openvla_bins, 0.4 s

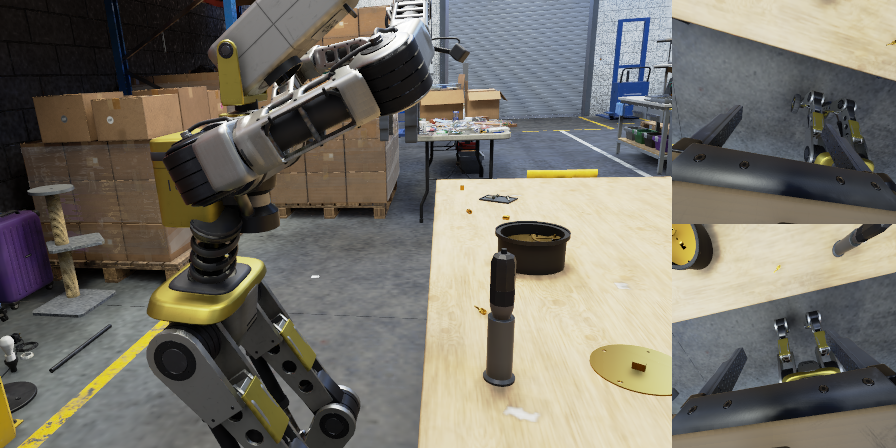R 142 -170 923, 5 96 29, -19 29 -94, 110. L 127 -227 1251, 6 96 28, -19 29 -94, 110. Base. Camera 467, -6 -96 -28

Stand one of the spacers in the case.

128 125 140 128 119 126 255 116 125 140 127 119 125 255 128 128 147
